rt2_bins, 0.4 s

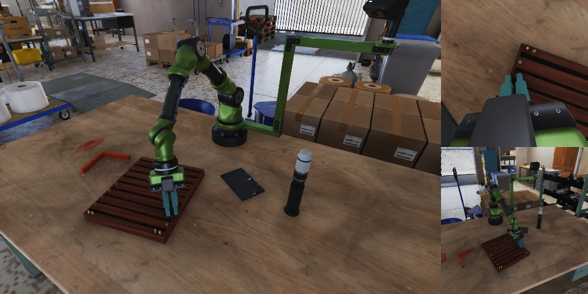R 523 91 48, 25 23 -94, 68 -73 0, 11. Camera 871 459 586, -72 -42 -54, -51 86 1

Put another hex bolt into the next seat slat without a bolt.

0 128 128 136 127 127 130 225
